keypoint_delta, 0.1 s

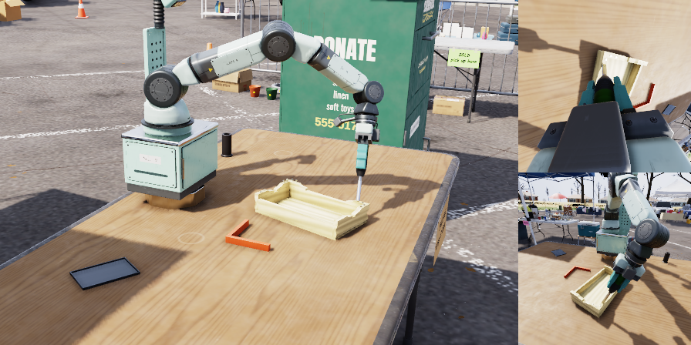R 323 607 1774, -9 91 -40, -22 -41 -89, 33. Camera 770, 1 34 94, 100 -2 0

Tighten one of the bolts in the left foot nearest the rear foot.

R500494503494487471508513529
